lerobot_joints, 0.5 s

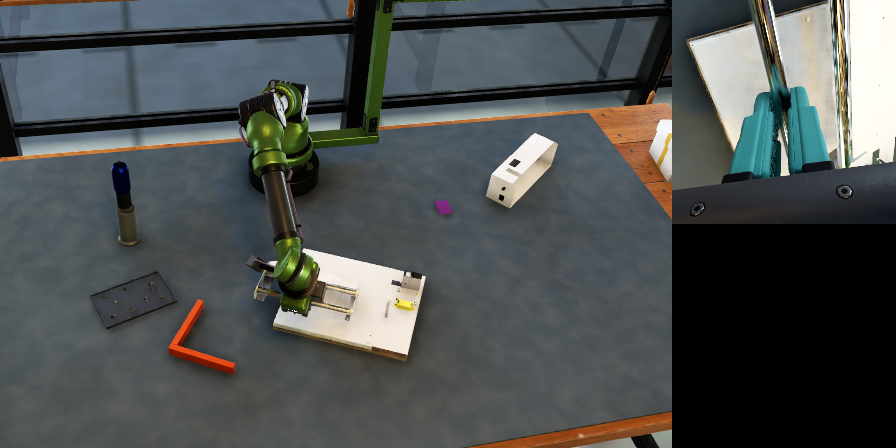R joints 24 57 27 64 -46 109 -97, 456 -44 62, -41 22 -88, -78 41 47, 12. Camera 1477 -307 1243, -70 21 -68, 23 97 7
{"j1.pos": 23.5, "j2.pos": 56.9, "j3.pos": 27.3, "j4.pos": 63.8, "j5.pos": -45.7, "j6.pos": 108.5, "j7.pos": -97.2, "grip.pos": 13}

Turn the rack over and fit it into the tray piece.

{"j1.pos": 16.5, "j2.pos": 64.8, "j3.pos": 25.3, "j4.pos": 48.1, "j5.pos": -49.6, "j6.pos": 117.7, "j7.pos": -100.8, "grip.pos": 0}
